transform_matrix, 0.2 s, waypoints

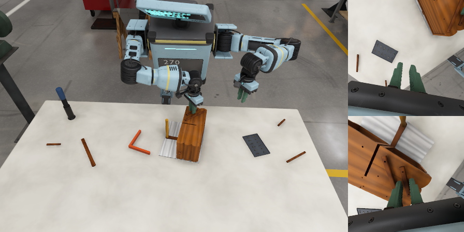R 365 78 934, 0 1 -100, -82 -57 0, 17. L 397 317 1058, 0 0 -100, -82 -57 0, 17. Base. Camera 1284 26 1823, -70 -4 -71, -5 100 0
right matrix: 0.573 -0.820 -0.002 0.365 -0.820 -0.573 0.008 0.078 -0.007 -0.003 -1.000 0.934; gripper: 0.017
left matrix: 0.571 -0.821 0.001 0.397 -0.821 -0.571 0.002 0.317 -0.001 -0.002 -1.000 1.058; gripper: 0.017
base: 0.000 0.000 0.000

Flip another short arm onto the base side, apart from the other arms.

right matrix: 0.573 -0.820 -0.001 0.365 -0.820 -0.573 0.007 0.071 -0.006 -0.003 -1.000 0.951
left matrix: 0.575 -0.818 0.001 0.387 -0.818 -0.575 0.002 0.343 -0.001 -0.002 -1.000 1.053
